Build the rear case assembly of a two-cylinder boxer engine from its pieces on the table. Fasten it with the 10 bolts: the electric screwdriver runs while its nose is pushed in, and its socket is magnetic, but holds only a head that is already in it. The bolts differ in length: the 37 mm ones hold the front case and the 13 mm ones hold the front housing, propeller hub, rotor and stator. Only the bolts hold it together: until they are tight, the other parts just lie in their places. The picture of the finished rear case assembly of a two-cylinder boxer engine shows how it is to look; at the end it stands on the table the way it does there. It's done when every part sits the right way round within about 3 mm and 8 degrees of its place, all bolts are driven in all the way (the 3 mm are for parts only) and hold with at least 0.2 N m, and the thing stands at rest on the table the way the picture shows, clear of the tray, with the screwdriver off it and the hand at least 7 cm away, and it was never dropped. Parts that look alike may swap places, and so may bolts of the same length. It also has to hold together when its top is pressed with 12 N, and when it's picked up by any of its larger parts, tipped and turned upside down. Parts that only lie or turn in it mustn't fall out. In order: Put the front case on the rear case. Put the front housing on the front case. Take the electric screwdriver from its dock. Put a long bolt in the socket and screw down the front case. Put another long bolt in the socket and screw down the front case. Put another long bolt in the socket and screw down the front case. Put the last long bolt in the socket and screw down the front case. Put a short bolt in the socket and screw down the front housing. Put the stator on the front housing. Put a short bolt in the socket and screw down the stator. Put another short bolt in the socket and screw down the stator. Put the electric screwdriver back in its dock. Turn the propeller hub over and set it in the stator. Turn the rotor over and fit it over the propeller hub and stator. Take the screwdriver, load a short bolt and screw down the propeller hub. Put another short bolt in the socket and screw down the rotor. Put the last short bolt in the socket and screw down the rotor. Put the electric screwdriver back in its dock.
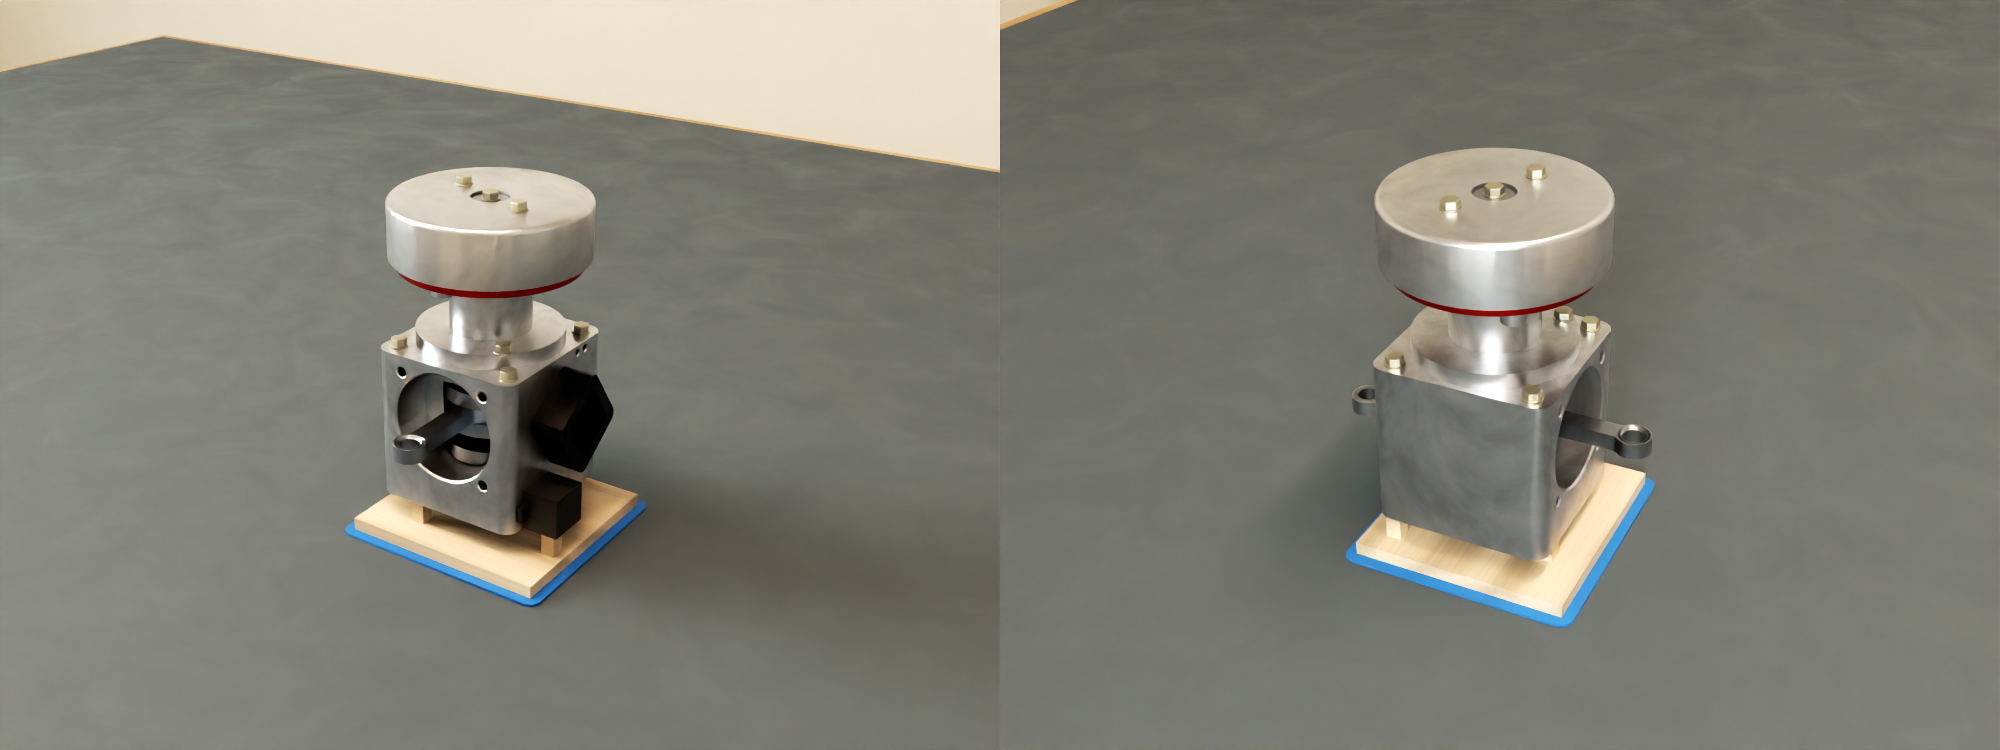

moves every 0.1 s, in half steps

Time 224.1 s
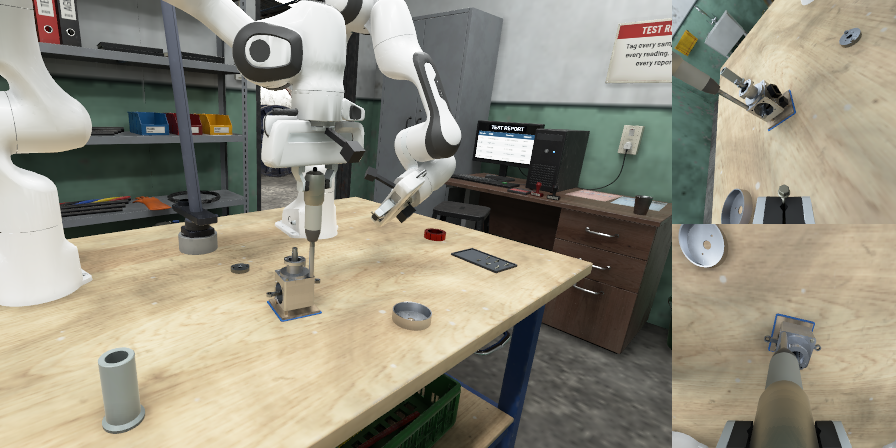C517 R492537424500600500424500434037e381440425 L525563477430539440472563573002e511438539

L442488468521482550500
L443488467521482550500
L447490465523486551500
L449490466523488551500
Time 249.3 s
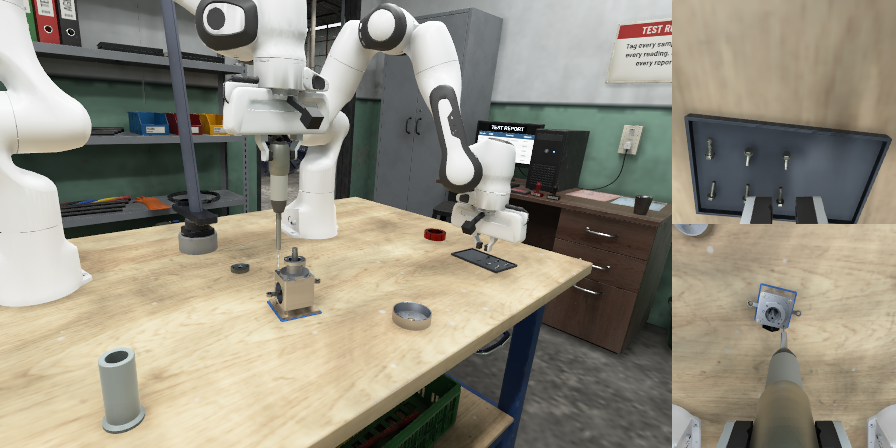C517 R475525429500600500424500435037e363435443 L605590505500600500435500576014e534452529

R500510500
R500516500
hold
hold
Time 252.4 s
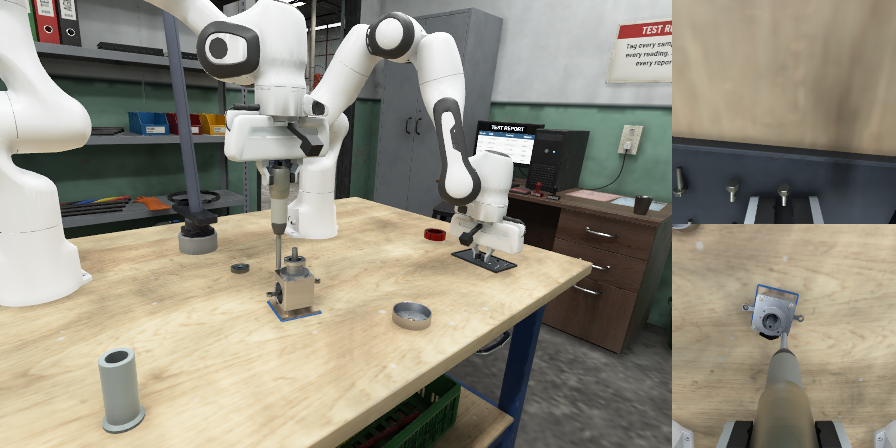C517 R475536429500600500424500435037e367435439 L605598505500600500436500577010e539457527

hold
hold
hold
L500500500500500500490
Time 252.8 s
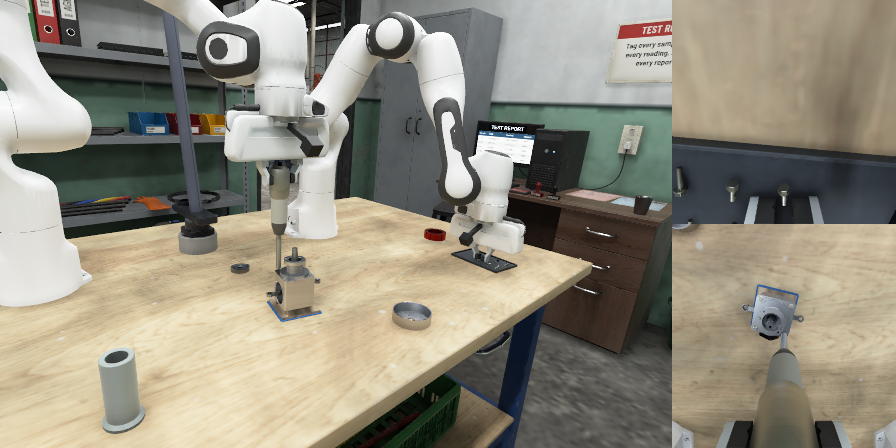C517 R475536429500600500424500435037e367435438 L605598505500600500436500577010e539457527

hold
hold
hold
hold
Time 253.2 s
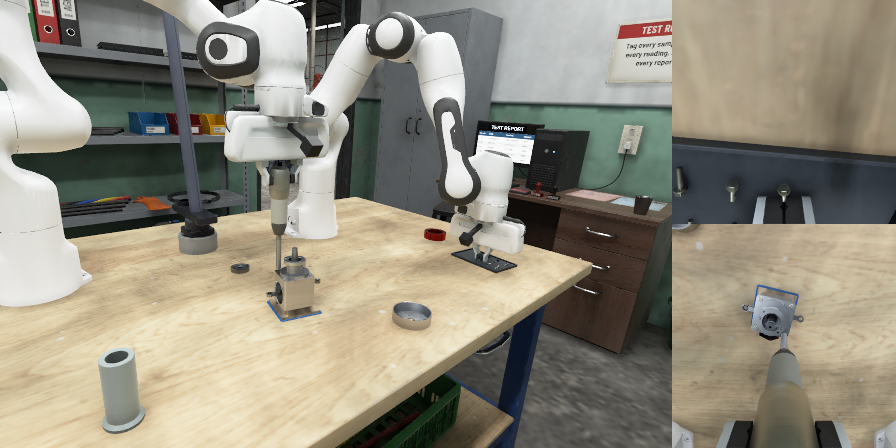C517 R475536429500600500424500435037e367435439 L605598505500600500436500577002e539457527

hold
hold
hold
hold
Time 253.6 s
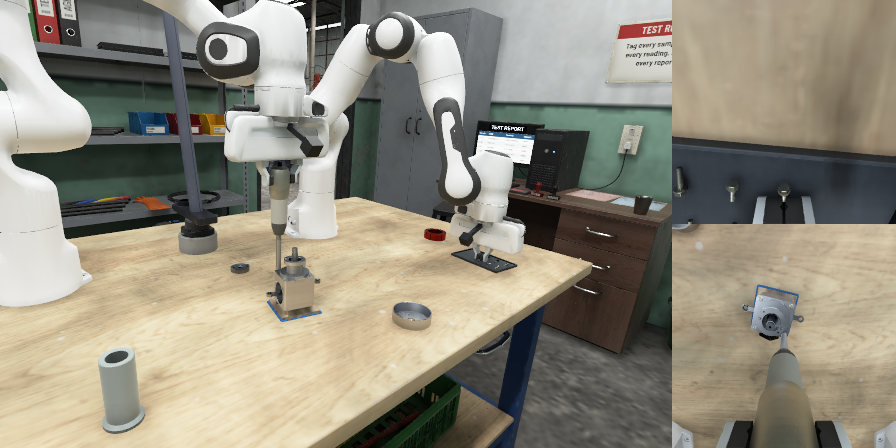C517 R475536429500600500424500435037e367435439 L605598505500600500436500577002e539457527

hold
hold
hold
hold
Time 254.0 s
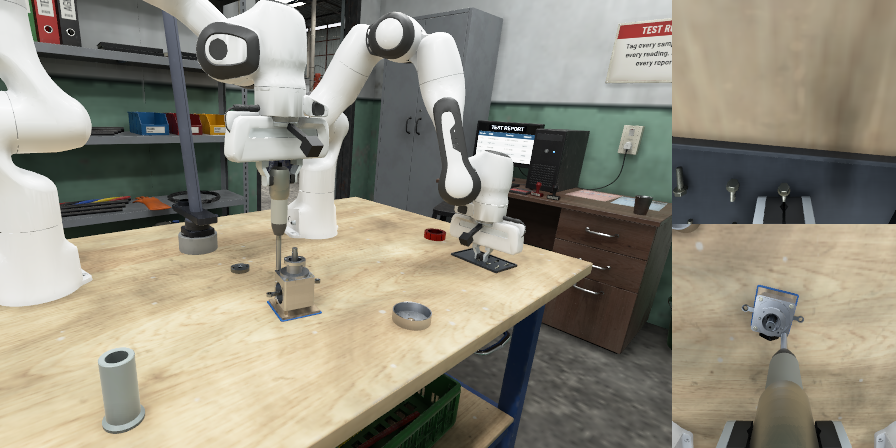C517 R475536429500600500424500435037e367435439 L605598505500600500436500577002e539457527

hold
hold
hold
hold
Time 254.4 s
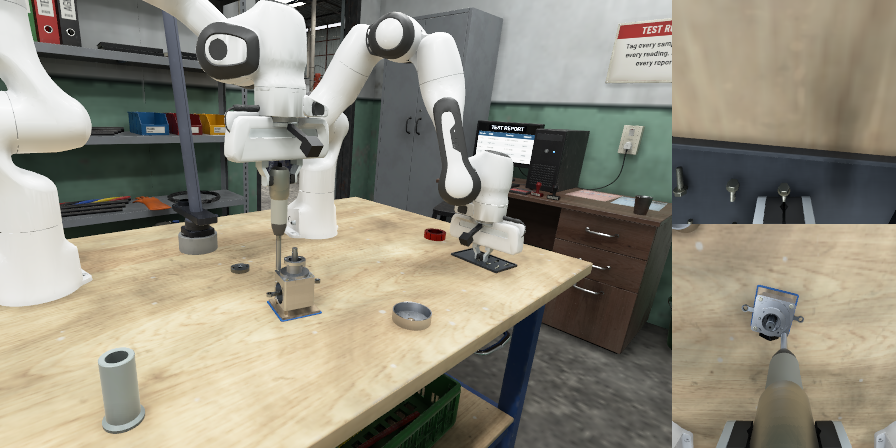C517 R475536429500600500424500435037e367435439 L605598505500600500436500577002e539457527

hold
L500498500
L500494500
L497484499
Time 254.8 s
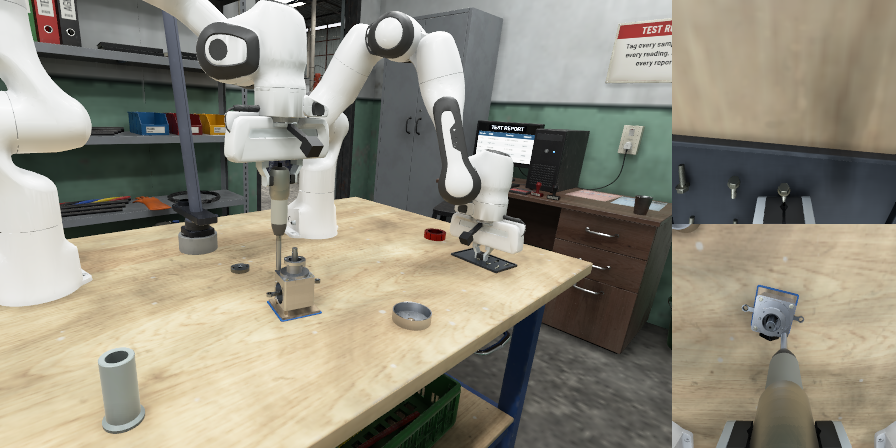C517 R475537429500600500424500435037e367435438 L605597505500600500436500577002e539457527

R498508501 L489472497497500504500
L477458492493500508500
L461450487488500516500
L444444481484500520500
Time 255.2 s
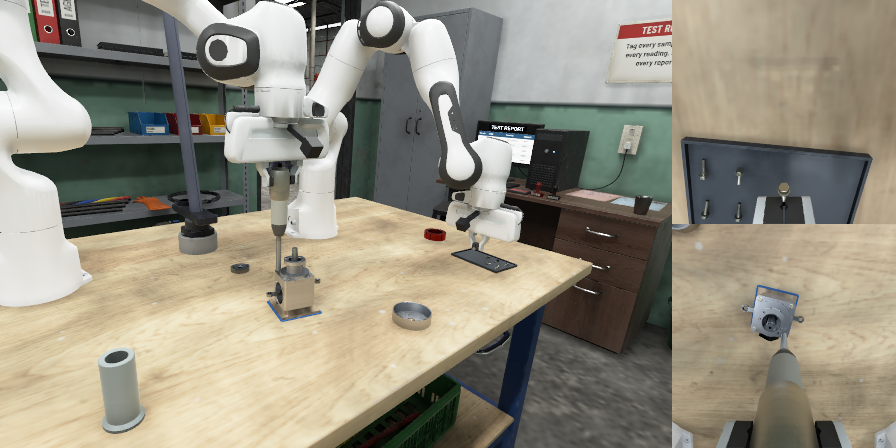C517 R475537429500600500424500435037e368435438 L599588503493600494436500577002e534451531

R496506502 L429446475479500525500
L417448470477500529500
R498508501 L409458468475500530500
L406462465475500530500
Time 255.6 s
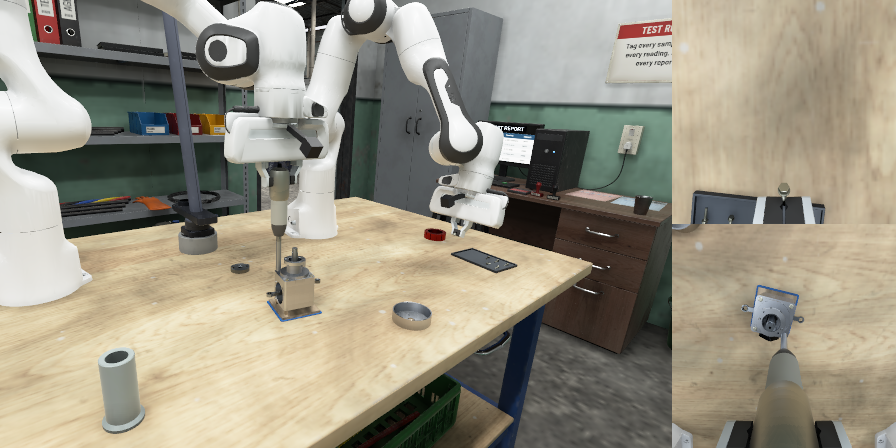C517 R475537429500600500424500435037e367435438 L581578497475594478436501577002e523443538

L401468465476500531500
R497508499 L403466464476500531500
R497508499 L402468463474500532500
L403470460473500531500
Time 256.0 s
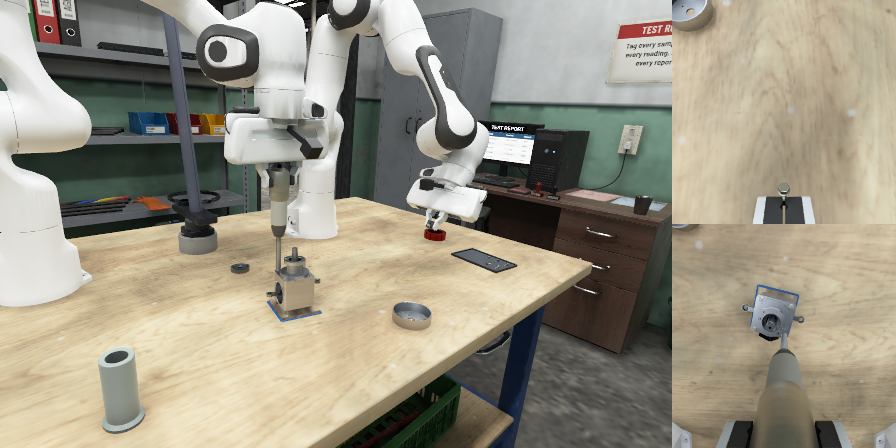C517 R475537429500600500425500434037e368435438 L561571489457582462435501576002e514439540

L401472461475500530500
L403474464475500530500
L404474466476500531500
L403476464476500531500
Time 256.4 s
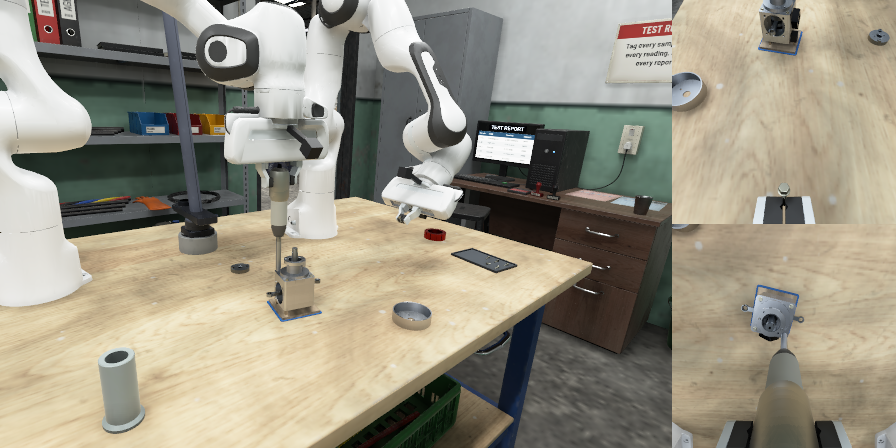C517 R475537429500600500424500435037e368435438 L541566481442564449435501576002e508437541

L404478462475500530500
L405480461475500530500
L404480459475500530500
L404482459475500530500
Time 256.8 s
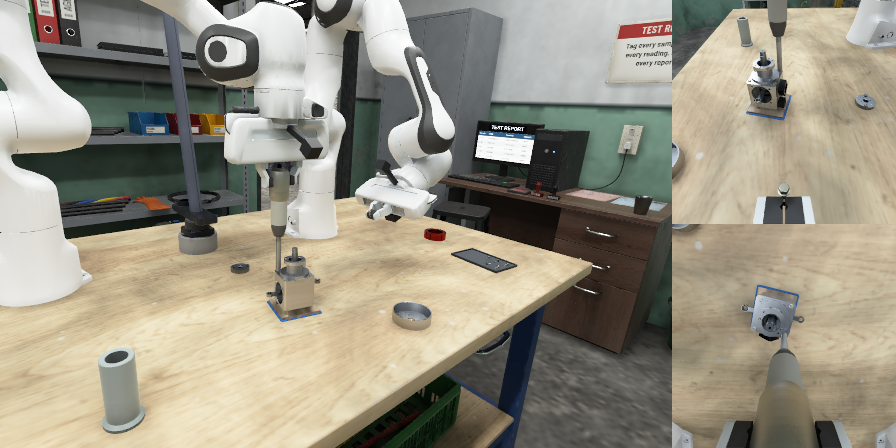C517 R475537429500600500424500435037e368435438 L520562473431541440435501576002e506437539

L408482457475500530500
L412484457479500528500
L427486462482500521500
L445488471488500516500
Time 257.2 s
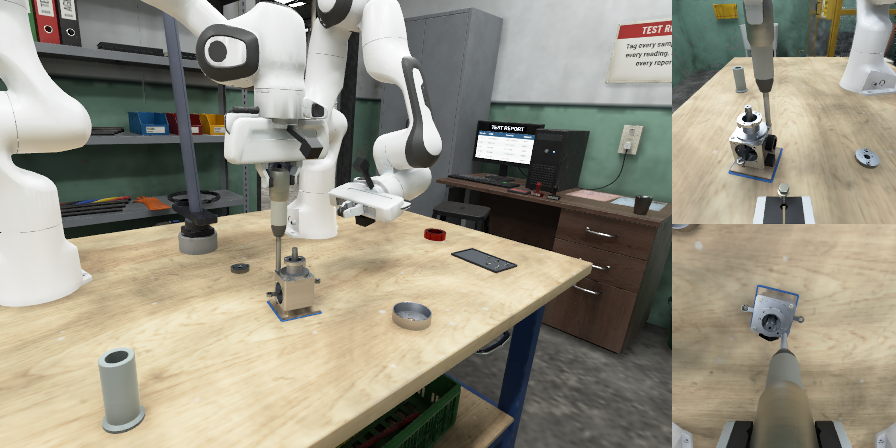C517 R475537429500600500424500435037e368435438 L504559465426520436435500576002e509438535

L466494480492500511500
L480498488
L493500495
hold
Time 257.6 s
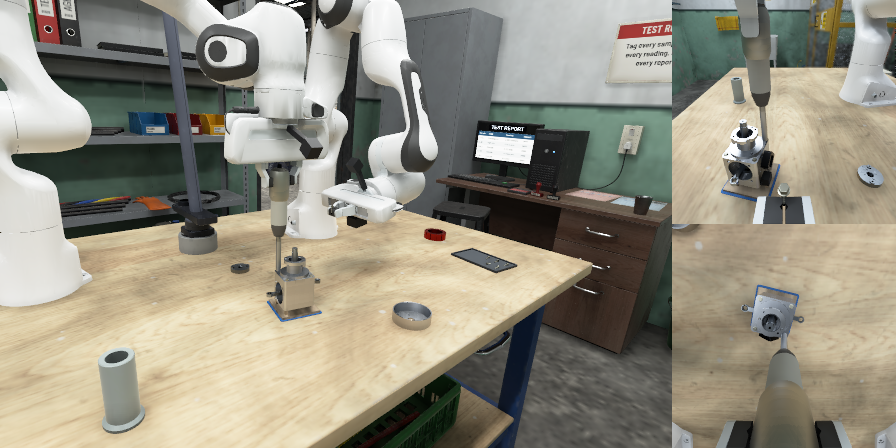C517 R475537429500600500424500435037e368435438 L500558462425516436435500576002e510439533

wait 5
R498502501
R496494502
R496480502
R498464501
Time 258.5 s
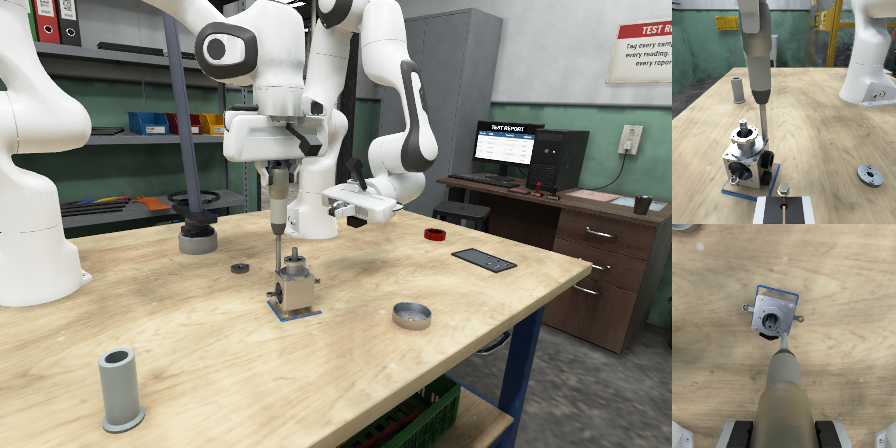C517 R475536429501600500424501435037e366435440 L500558462425516436435500576002e510439533

R502442504 L498500496
R506432506 L494500494
R512432518 L490500490
R520438532 L482500485
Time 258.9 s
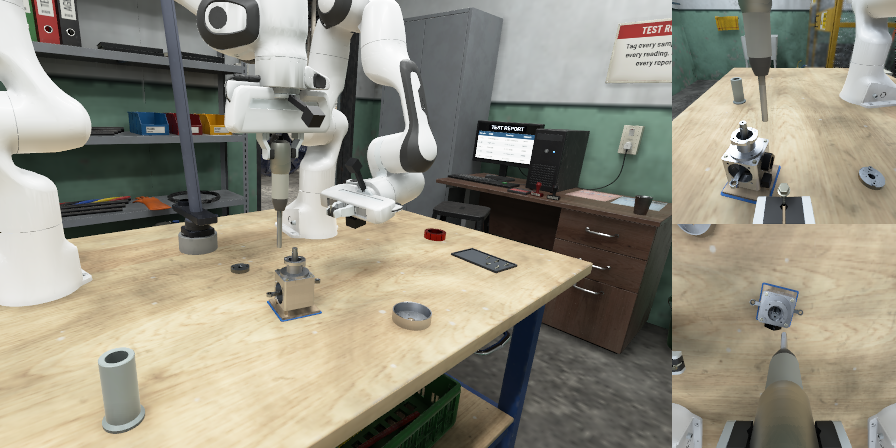C517 R476523431500600500424500435037e362435443 L499558461425516436435500576002e510439533

R531446552 L475500479
R541454566 L470500475
R543460570 L470500475
R537466564 L474500478
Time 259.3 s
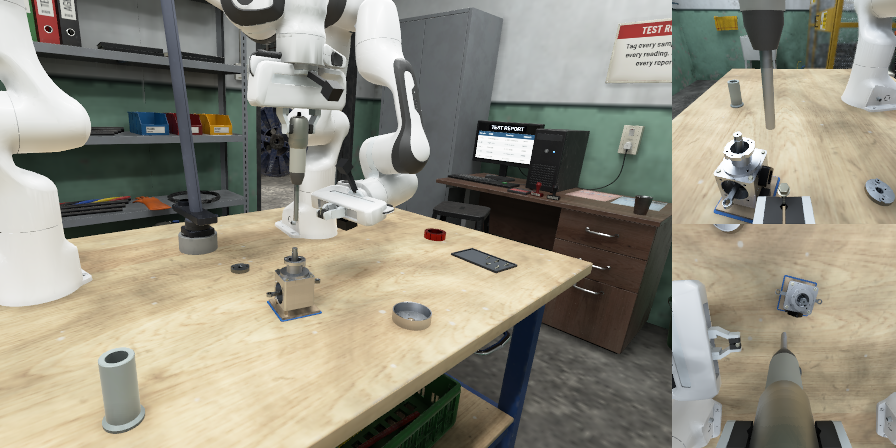C517 R484513443500600500424500435037e366435441 L493558456425516436435500576002e509439530

R527476549 L482500485
R518484533 L487500489
R510492515 L493500495
R504496507
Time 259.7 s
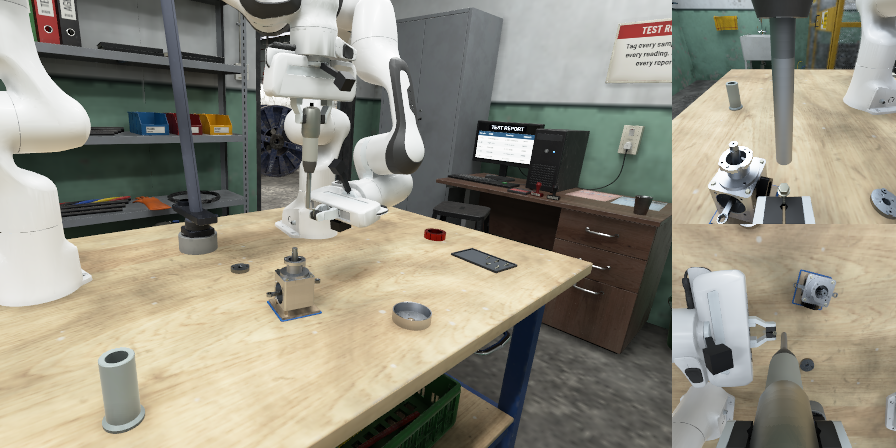C517 R488510451500600500424500435037e370436439 L490558454425516436435500576002e508440529

hold
hold
hold
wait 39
L500500500500500500507
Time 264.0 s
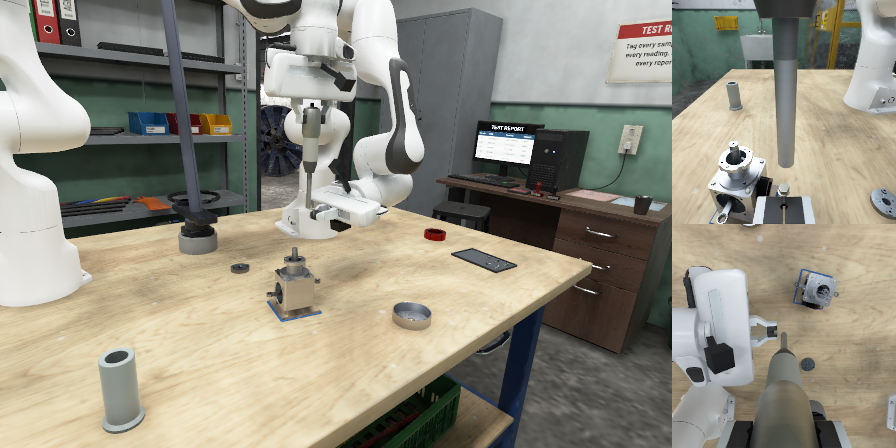C517 R488510451500600500424500435037e370436439 L490558454425516436435500576002e508440529

L499500498
L495500496
L492500493
L489498492
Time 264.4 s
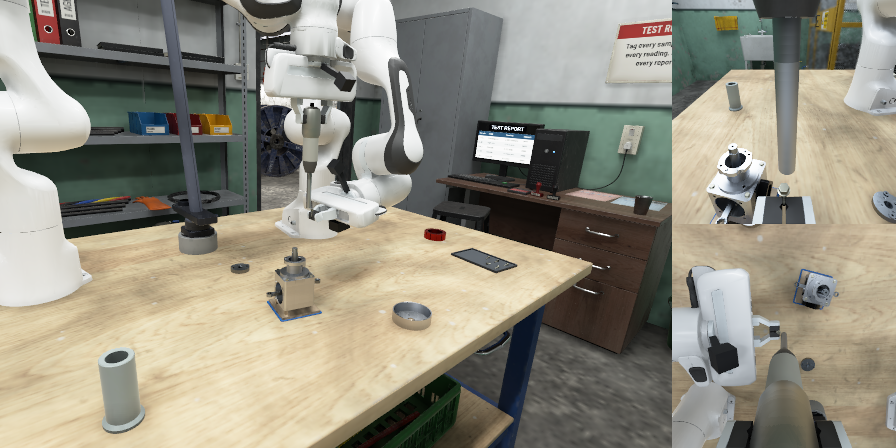C517 R488510451500600500424500435037e370436439 L489558453425516436435500576002e508440529

L487498493
L490498494
L494496497
L497494499
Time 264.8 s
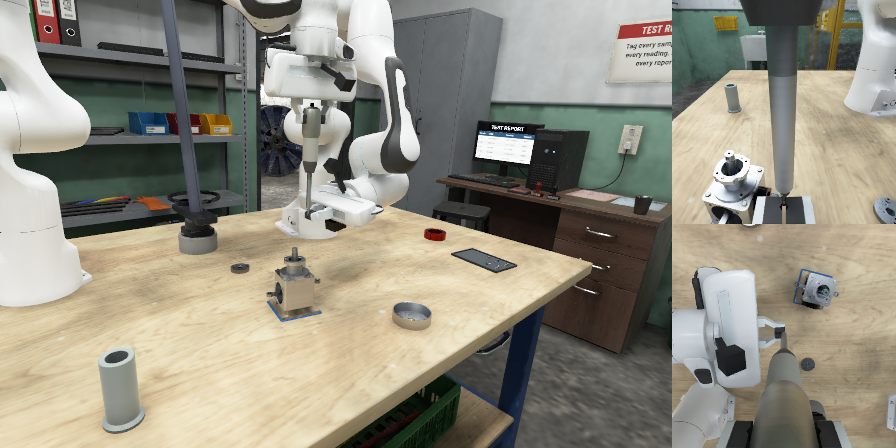C517 R488510451500600500424500435037e370436439 L487557452425516436435500576002e507439529

hold
L500496500
L502496499
hold
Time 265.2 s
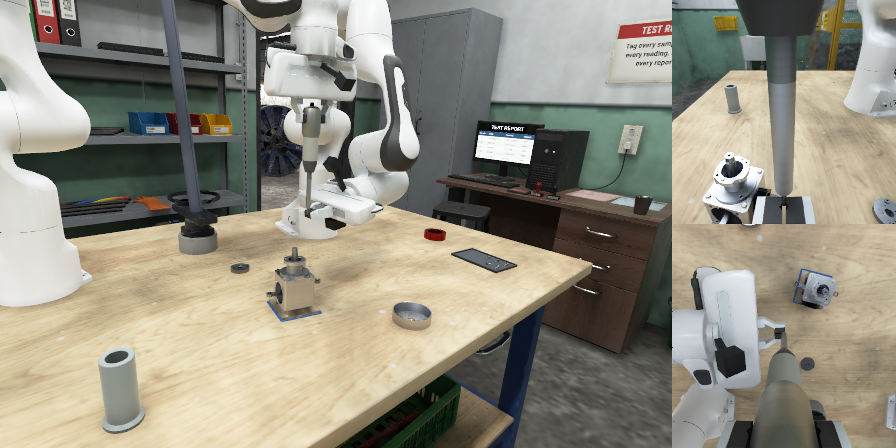C517 R488509451500600500424500435037e370436439 L487557452425516436435500576002e505439529

L503498501
hold
L501498502
L498498501
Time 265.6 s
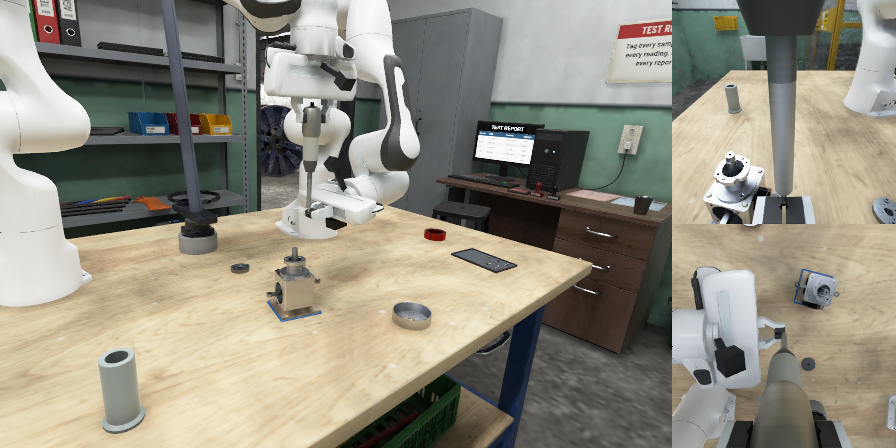C517 R488509451500600501424501435037e370436439 L488557452425516436435500576002e505439530

hold
L499498498
L501496497
L502494499
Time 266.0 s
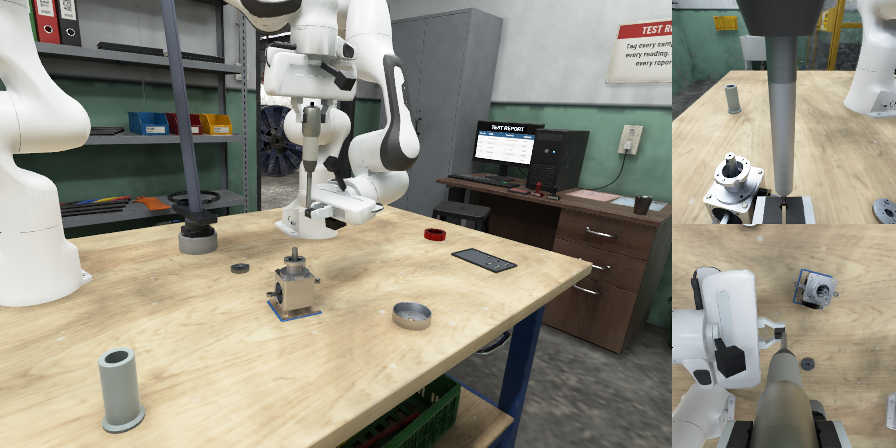C517 R488509451500600500424500435037e370436439 L487556452425516436435500576002e505439530

L500490500
L500488500
L500488500
L500490500
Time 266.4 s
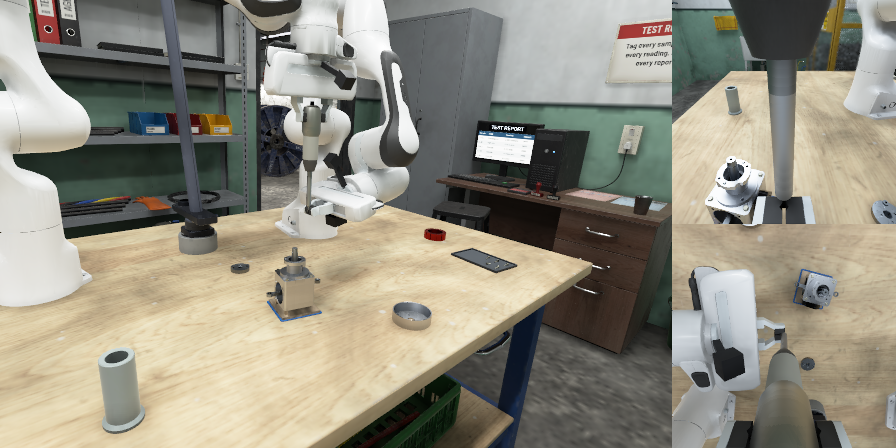C517 R488509451500600500424500435037e370436439 L487555452425517436435500576002e503438531

L500492500
hold
L500500500
L500504500
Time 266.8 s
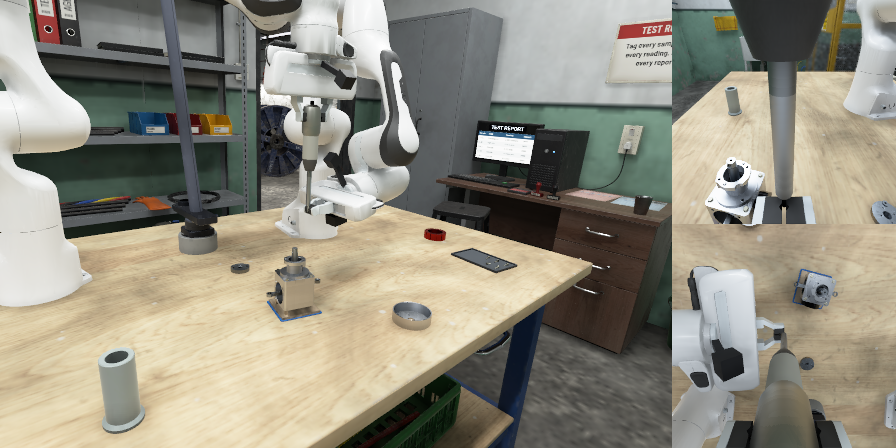C517 R488509451500600500424500434037e370436439 L487555452425516436435500576002e503438531

L500504500
hold
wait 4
L500498500500500500514
L500500500500500500512
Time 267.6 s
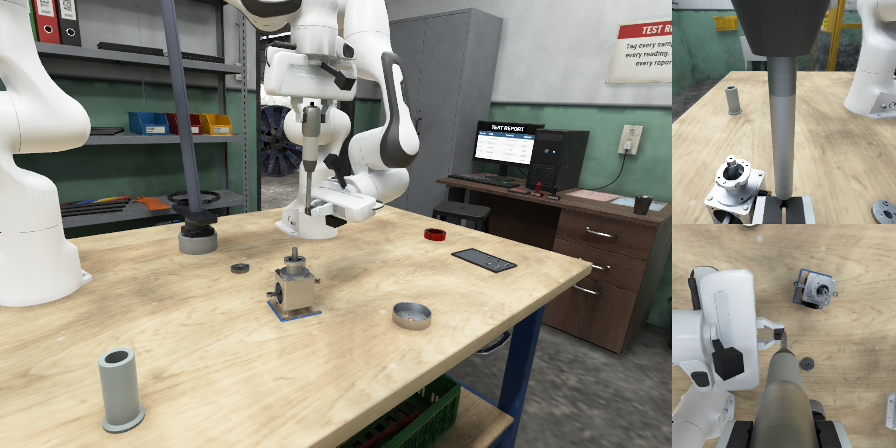C517 R488509451500600500424500435037e370436439 L487555452425516436435500576002e504438531

L500502500
hold
hold
L502502504
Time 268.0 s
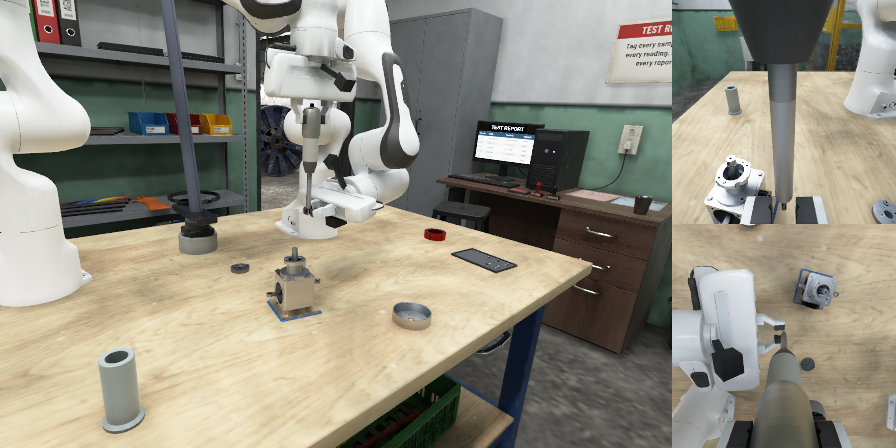C517 R488510451500600500424500435037e370436439 L487555452425516436435500576014e504438530

L506502506
L512502509
L516502512
L516502512
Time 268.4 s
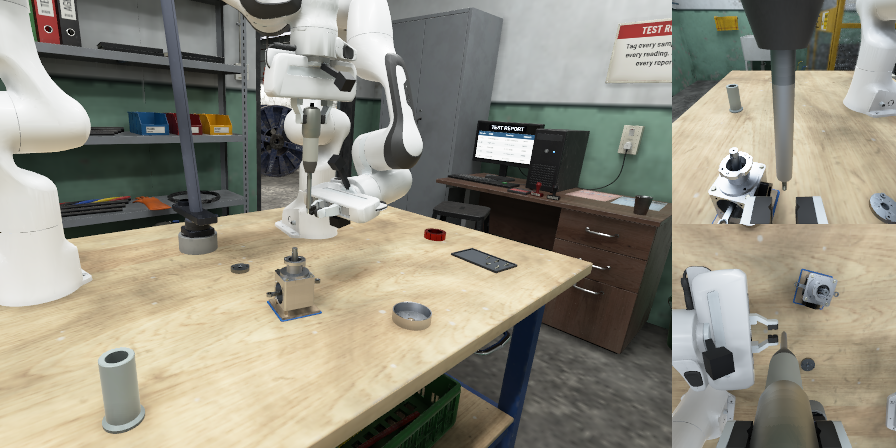C517 R488510451500600500424500435037e370436439 L490556454425516435435500576014e505438531

L510502510
L506502506
L504502503
hold
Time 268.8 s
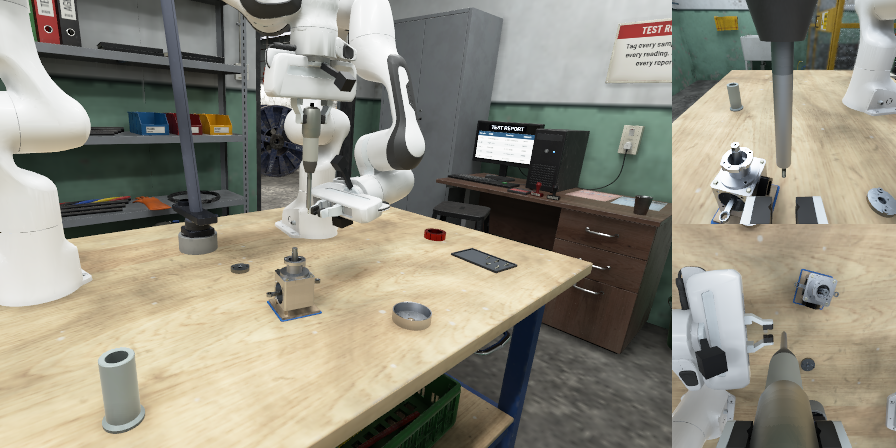C517 R488510451500600500424500435037e370436439 L491556455425516436435500576014e506438531

hold
hold
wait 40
R500500496 L505500502499500498500
R499502489 L511500503501500497500
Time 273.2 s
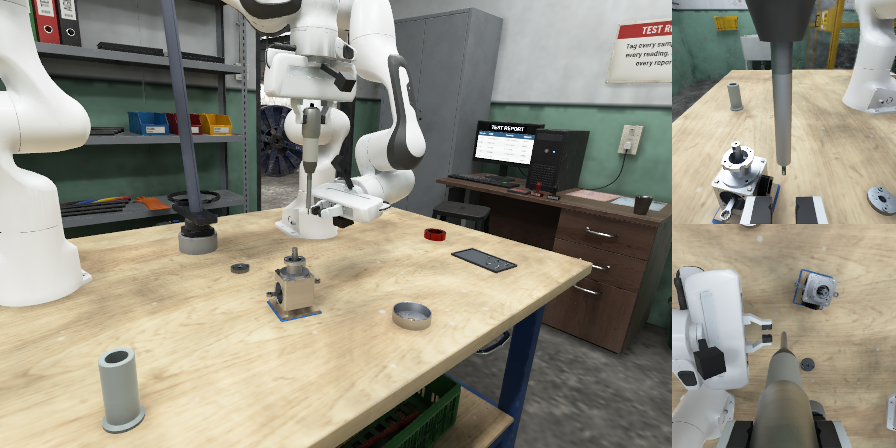C517 R488510451500600500424500435037e370436439 L492556455425517435435500576014e506438531

R497506479 L526500506501500493500
R496512468 L543502508502500487500
R496518455 L565506515506502481500
R493522442 L581510519507504476500
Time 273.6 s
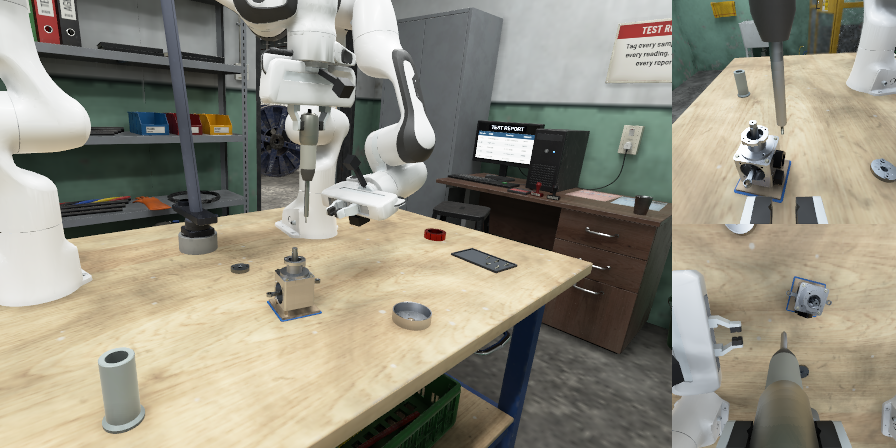C517 R487513443500600500424500434037e370436438 L503557458427526437436505576014e505438534

R493526442 L593510524510504472500
R495528450 L595508532510504472540
R494532464 L598508537509504470540
R494538476 L596510543509506470540
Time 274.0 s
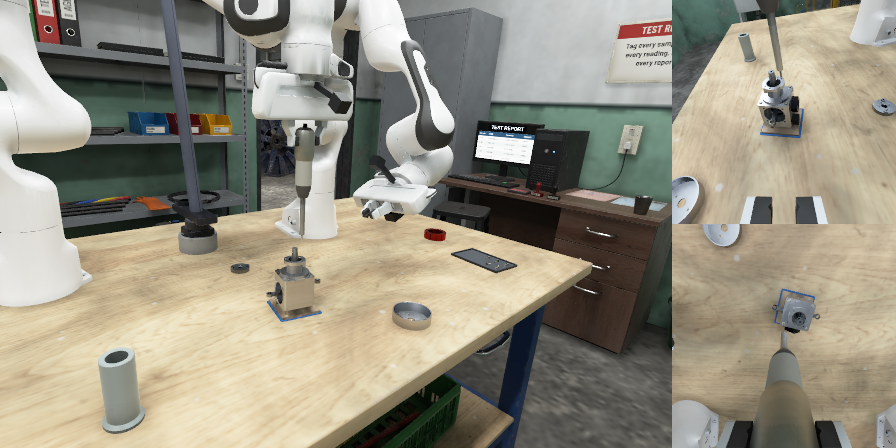C517 R486520434500600501424500435037e370436437 L523559465433545441440513579021e505437537

R495540487 L595510548510508469540
R499536494 L589510554511508471540
R500526500 L586512560511508471537
R499518503 L583514564511508471500
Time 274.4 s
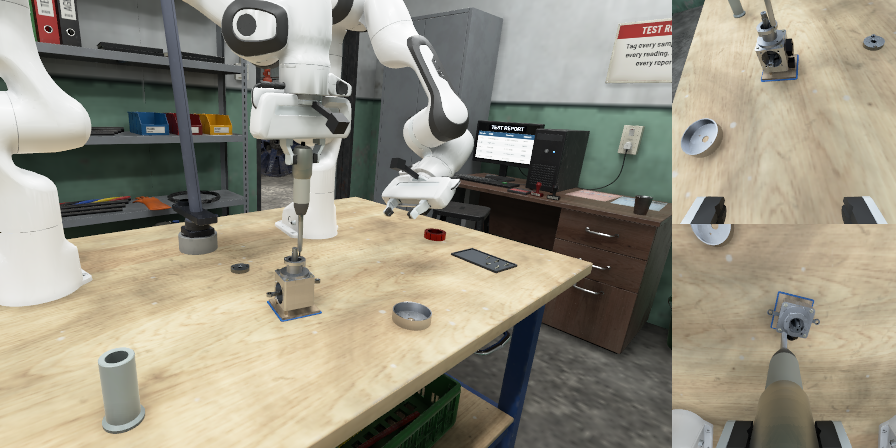C517 R485527432500600500424500435037e372436435 L542561477441562449448519583079e506437540

R499508503 L582514567511508471500
R500502500 L579512569511508471500
L575512571511510471500
L574512573514510472500
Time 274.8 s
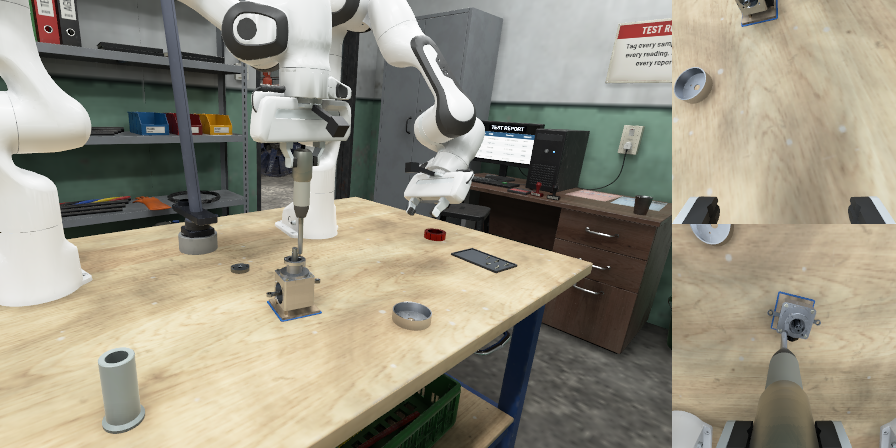C517 R485528433500600500424500435037e373436434 L558564492452577458458522588080e507436543

L570512578515510473500
L568514582515512473500
L564514584515512473500
L561514585515512473500
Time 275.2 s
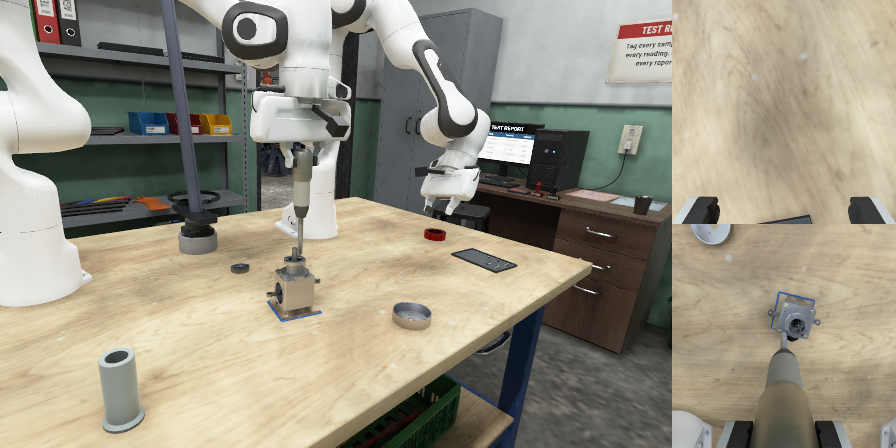C517 R485528433500600500424500435037e373436434 L571566507463587469469520593080e509437545

L553512589515512473500
L546512596515512473500
L539512597516512475500
L532510596516512475500
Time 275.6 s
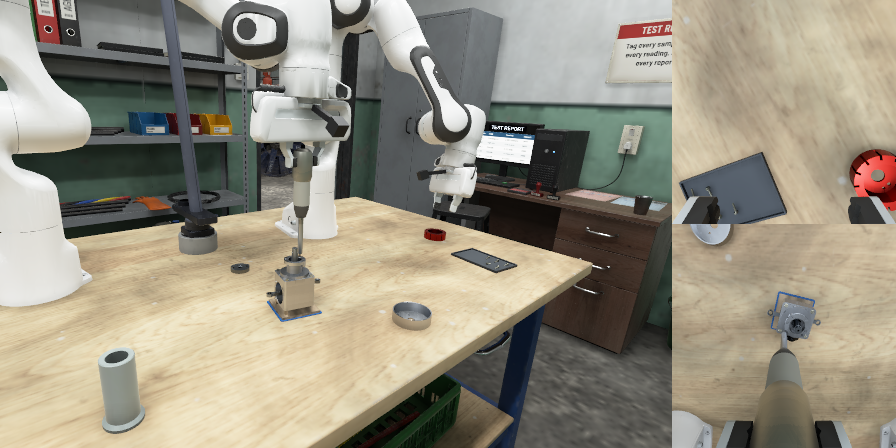C517 R485528433500600500424500435037e373436434 L582569529479596482482514597080e509436548

L522510595519514476500
L517510598519514476500
L510510593516512480500
L503506580514510481500
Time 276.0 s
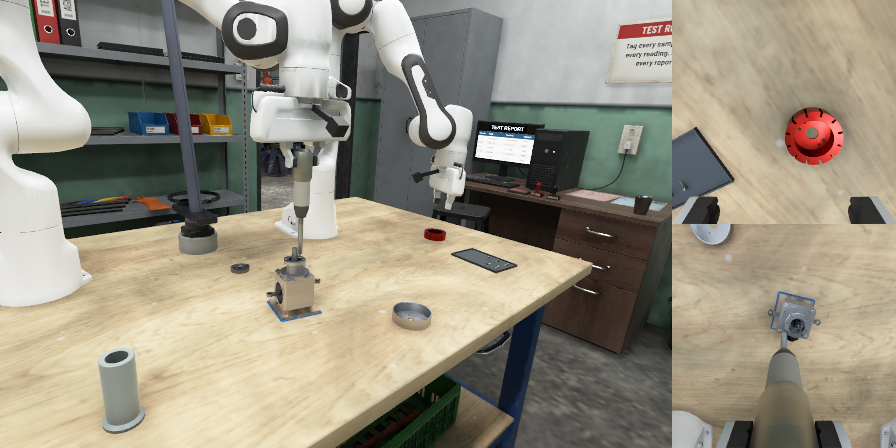C517 R485528433500600500424500435037e373436434 L585570548494600495493505600080e508436552

L497504561512508484500
L495502541509506491500
L496502523
hold
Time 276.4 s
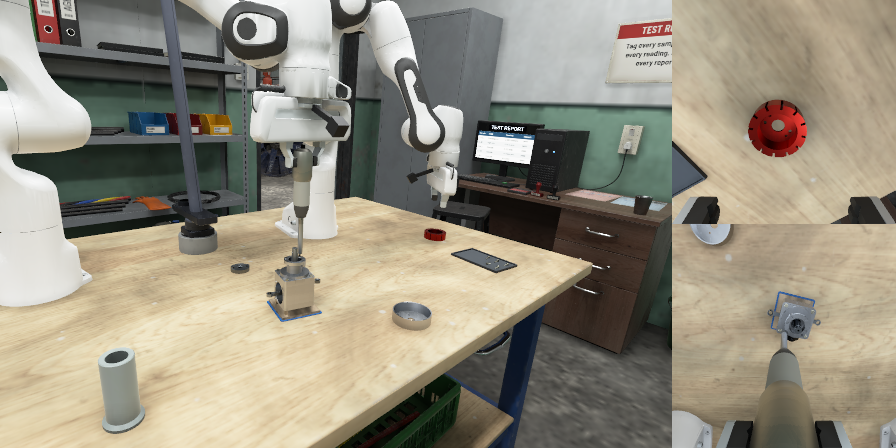C517 R485528433500600500424500435037e373436434 L585571556500600500497500600080e506436554

hold
hold
L500500500
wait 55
R499508498
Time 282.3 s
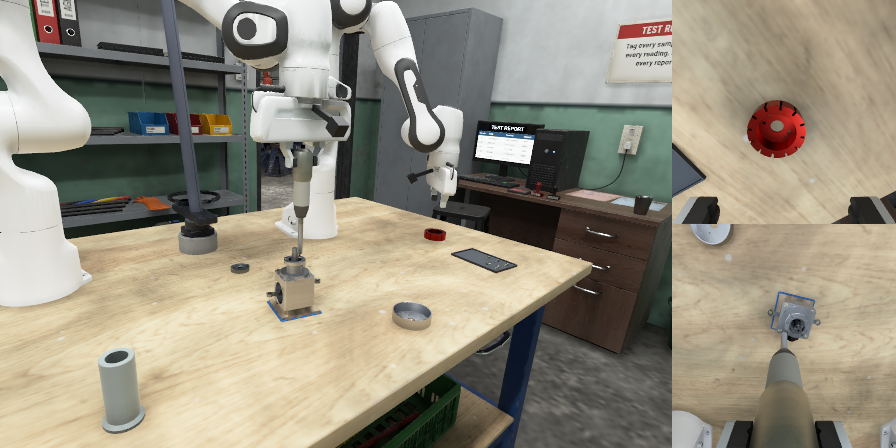C517 R485528433500600500424500435037e373436434 L585571556499600500496500600080e506436554

R499520498
R499526498
R502514499
hold
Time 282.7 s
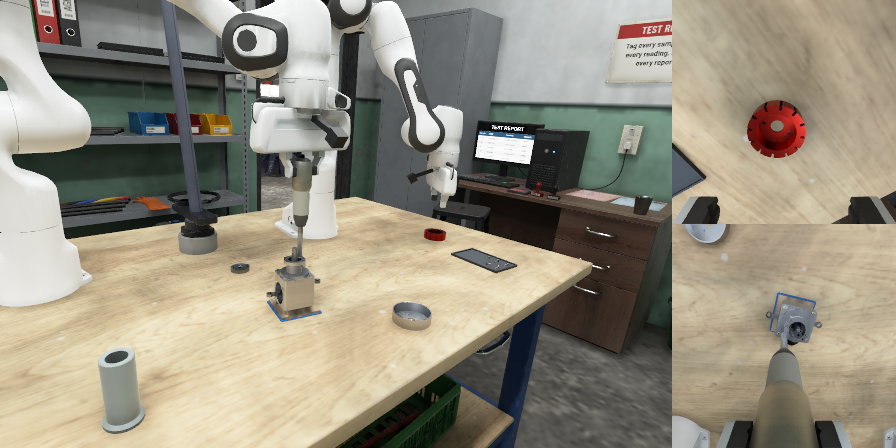C517 R485533432500600500424500435037e374437433 L585571556499600500496500600080e506436554

hold
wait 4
R500500500 L500504500500502500500
R498504501 L499510498500508500500
R498506501 L500522496500516500500
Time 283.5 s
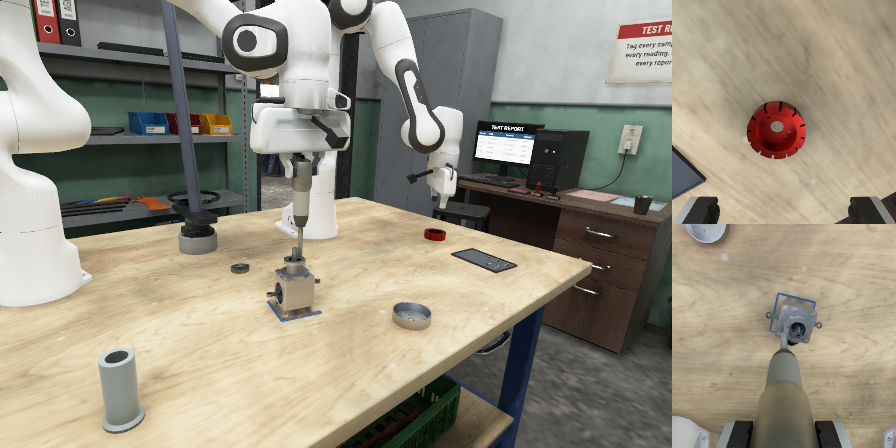C517 R485533432500600500424500435037e374437433 L585572556499600500499500600080e507436553

R500506500 L502534495502524499500
R500508500 L502548495502532499500
R500508500 L501556493499538498500
R500510500 L499556494499536498500
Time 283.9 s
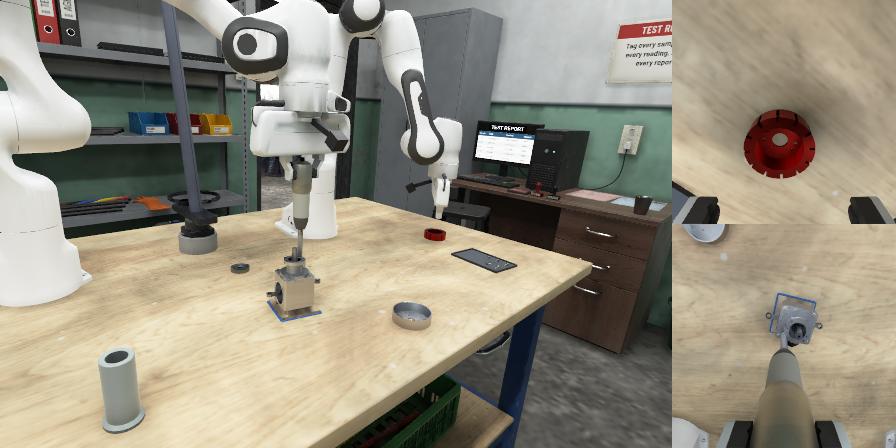C517 R485534432500600500424500435037e375437432 L585581555500600500522500598080e517439552

R500510500 L500546496500530500500
R497510499 L501532497500520500500
R497510499 L502520499500510500500
R497510499 L500510500
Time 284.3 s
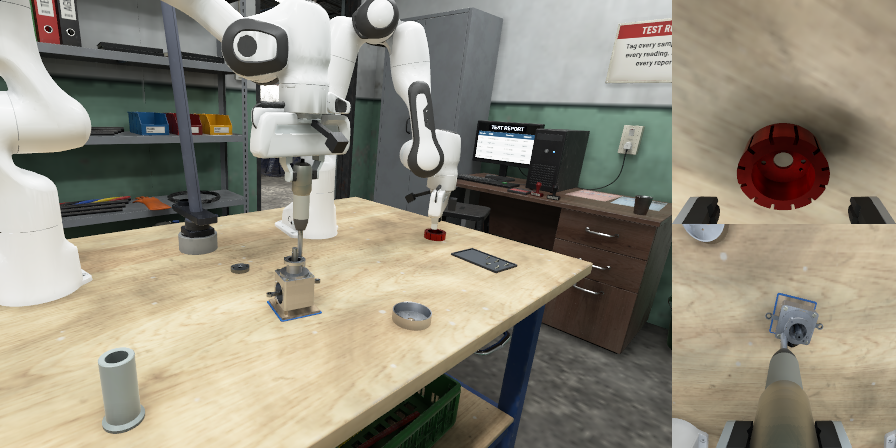C517 R485535432500600500424500434037e375437432 L585588554500600500537500593080e526443552

R498510501
hold
L500500500
hold
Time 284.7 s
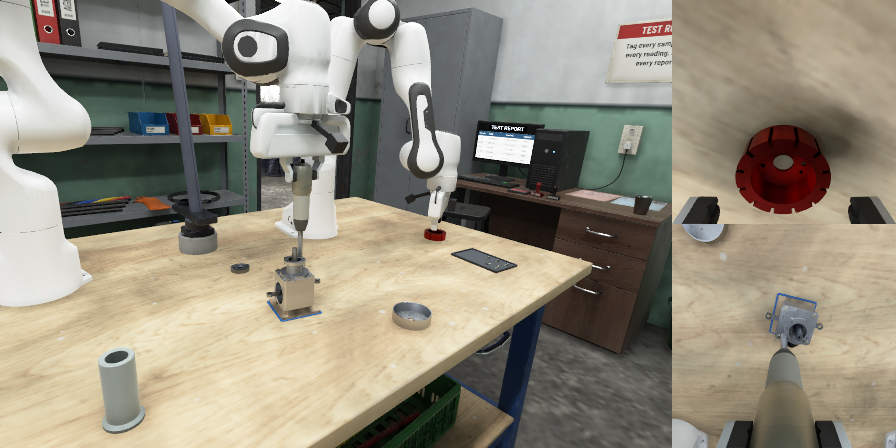C517 R485535432500600500424500434037e375437432 L585589554500600500537500593080e526443551

hold
hold
hold
hold
